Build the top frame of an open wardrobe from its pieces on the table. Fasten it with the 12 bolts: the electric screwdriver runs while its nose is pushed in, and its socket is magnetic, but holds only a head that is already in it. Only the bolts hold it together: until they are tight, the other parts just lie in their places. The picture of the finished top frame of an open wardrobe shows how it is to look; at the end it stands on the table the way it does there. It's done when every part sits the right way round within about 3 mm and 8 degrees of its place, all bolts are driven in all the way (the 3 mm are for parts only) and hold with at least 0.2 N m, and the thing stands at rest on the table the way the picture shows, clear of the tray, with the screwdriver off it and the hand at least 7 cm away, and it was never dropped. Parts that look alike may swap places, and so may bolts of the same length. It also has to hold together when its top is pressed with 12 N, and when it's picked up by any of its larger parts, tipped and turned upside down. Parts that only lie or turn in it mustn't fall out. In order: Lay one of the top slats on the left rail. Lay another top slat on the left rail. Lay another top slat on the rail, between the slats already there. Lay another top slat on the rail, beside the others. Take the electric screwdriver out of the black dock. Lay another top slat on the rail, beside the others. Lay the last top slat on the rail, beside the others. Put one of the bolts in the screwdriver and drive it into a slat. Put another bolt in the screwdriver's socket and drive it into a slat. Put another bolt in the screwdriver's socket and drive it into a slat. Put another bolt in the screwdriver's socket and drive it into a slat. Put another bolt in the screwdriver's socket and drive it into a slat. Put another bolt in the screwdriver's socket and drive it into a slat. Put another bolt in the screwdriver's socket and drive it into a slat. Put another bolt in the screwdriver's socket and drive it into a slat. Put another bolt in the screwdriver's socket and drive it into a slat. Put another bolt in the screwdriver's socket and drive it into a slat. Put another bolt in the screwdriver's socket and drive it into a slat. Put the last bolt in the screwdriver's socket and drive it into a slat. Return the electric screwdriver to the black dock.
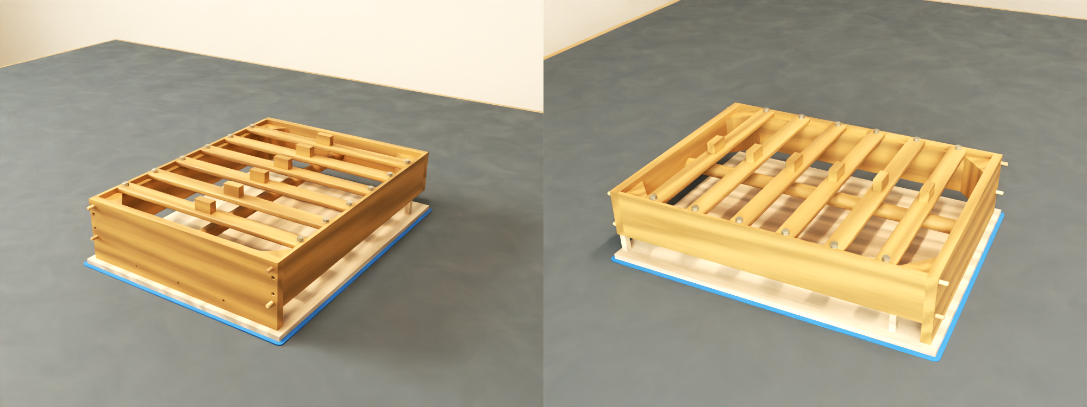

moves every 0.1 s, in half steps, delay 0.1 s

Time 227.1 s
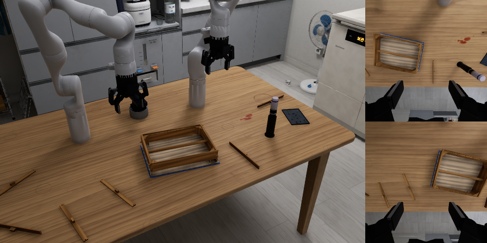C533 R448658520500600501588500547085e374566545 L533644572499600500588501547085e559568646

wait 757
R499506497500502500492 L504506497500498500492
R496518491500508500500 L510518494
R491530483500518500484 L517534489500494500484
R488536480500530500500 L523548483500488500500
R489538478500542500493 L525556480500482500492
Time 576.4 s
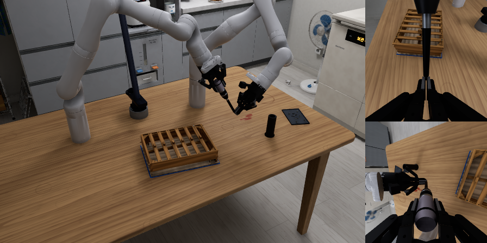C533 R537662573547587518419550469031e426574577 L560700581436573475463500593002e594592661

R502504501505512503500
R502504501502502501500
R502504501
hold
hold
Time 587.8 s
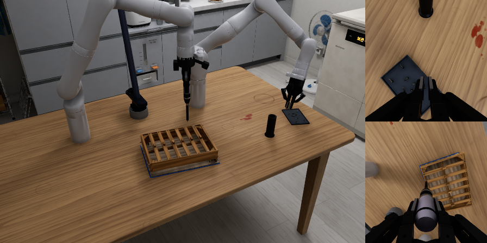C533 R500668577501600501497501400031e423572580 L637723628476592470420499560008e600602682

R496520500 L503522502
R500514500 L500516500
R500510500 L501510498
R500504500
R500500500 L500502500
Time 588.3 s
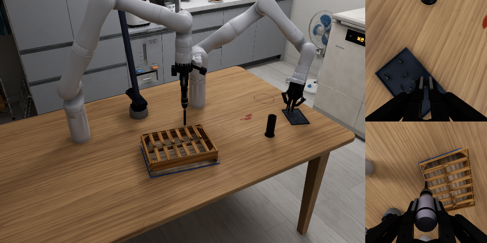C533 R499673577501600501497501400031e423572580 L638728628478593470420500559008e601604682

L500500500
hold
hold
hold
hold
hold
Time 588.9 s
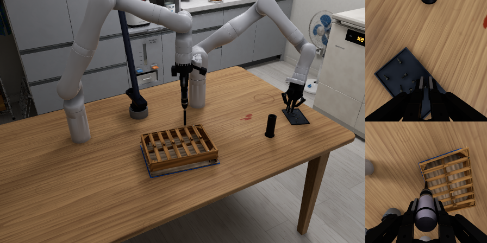C533 R499673577501600501497501400031e423572580 L638728628478593470420500559008e601604682

hold
hold
hold
hold
hold
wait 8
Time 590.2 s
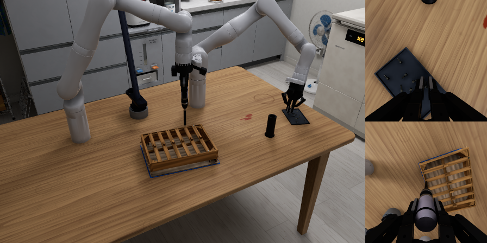C533 R499673577501600501497501400031e423572580 L638728628478593470420500559008e601604682

hold
hold
hold
hold
hold
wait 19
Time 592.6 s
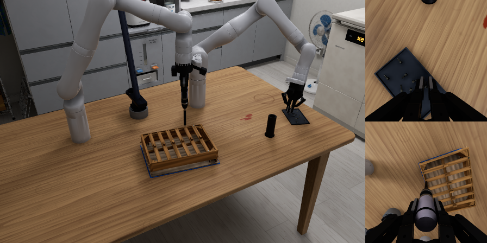C533 R499673577501600501497501400031e423572580 L638728628478593470420500559008e601604682

hold
hold
hold
hold
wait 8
R500500500 L500506500
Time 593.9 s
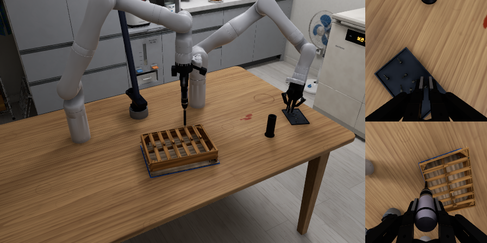C533 R499673577501600501497501400031e423572580 L638728628478593470420500559008e601604682

R499500502 L500512500
R499502502 L499516502
L500512500
R500502500
R500504500
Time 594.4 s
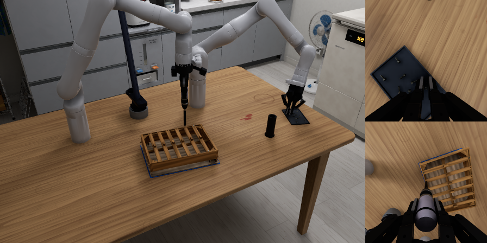C533 R499673577501600501497501400031e423572580 L638731628478593470420500559008e603606682

L500502500
hold
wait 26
L500502500500500500495
R500500500
R500504500
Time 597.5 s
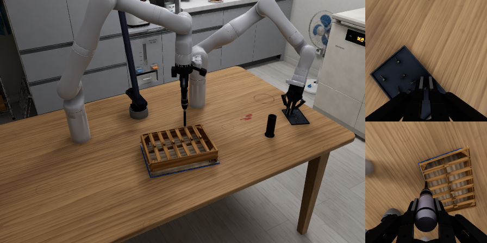C533 R499674577501600501497501400031e423572580 L638731628478593470420500559008e602606682

R498506499 L500502500500500500494
R498504499
R500502500
R500502500
hold
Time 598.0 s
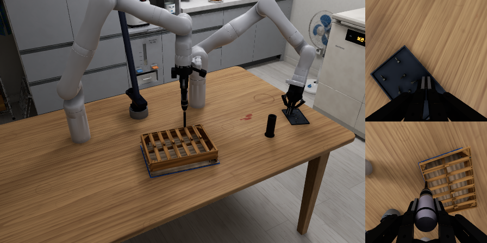C533 R499675577501600501497501400031e423572580 L638731628478593470420500559002e602606682

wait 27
R502502501
R503502502
hold
R503502502
R500500500
hold
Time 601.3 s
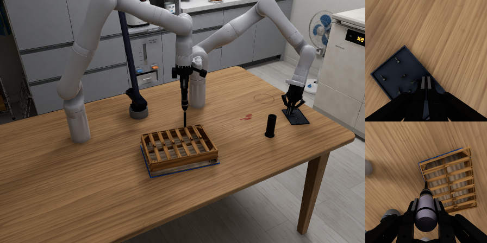C533 R499675577501600501497501400031e424573580 L638731628478593470420500559002e602606682

R498500499
hold
R500500500
hold
hold
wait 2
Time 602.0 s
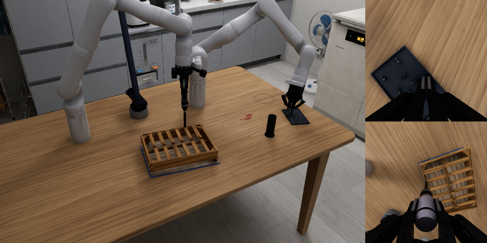C533 R499675577501600501497501400031e424572580 L638731628478593470420500559002e602606682

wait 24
R500504500 L500492500
R497508501 L500476500
R496512500 L499458497500498500500
R496516500 L494448494
L483448489503496504500
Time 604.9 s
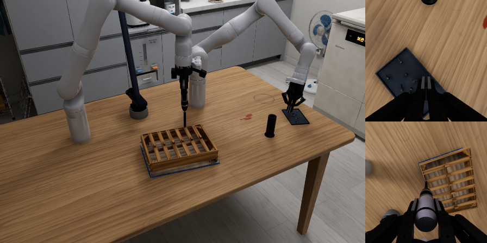C533 R499676577502600501497501400031e423572580 L638725628478593470419500559002e599601681

L477452483504492505500
R497512501 L470458479506488506500
L467462477508486507500
L463468475511482509500
R496512500 L460474473513478510500
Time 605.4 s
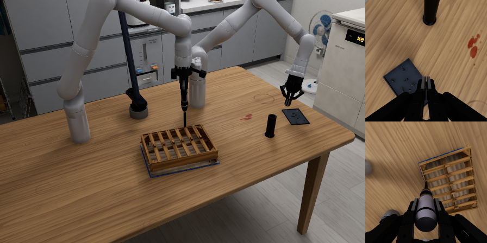C533 R499676577502600501497501400031e423572580 L631713623477593472414493550002e592592675

L456478471516474509500
L455478470519470511500
R498512499 L456480469521466512500
L456484471521464512500e473474437
L457486471524460511500e469476423
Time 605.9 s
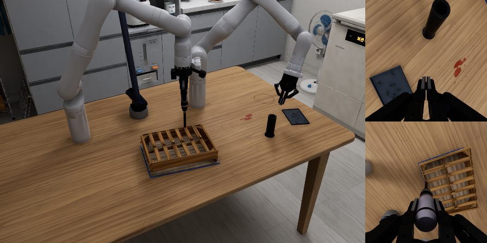C533 R499676577502600501497501400031e423572580 L619707615474595481405478522002e585584661

L455488470527456513500e463476406
L456488469530454512500e456480393
R497512501 L456488469531452510500e453486391
L455486470532452509500e449492394
L455488470533452507500e448500396
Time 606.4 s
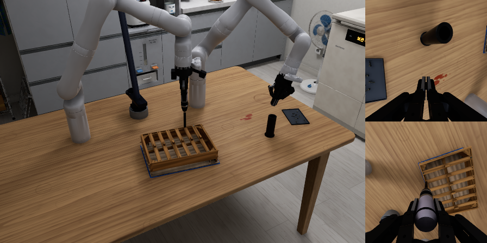C533 R499677577502600501497501400031e423572580 L607704608469595493409468475002e574579635

L456490469534452505500e447506397
L456490469534452505500e445514396
L456490469535452503500e444522395
R497512501 L456488469536452502500e440528398
L456490469534456501500e444530412
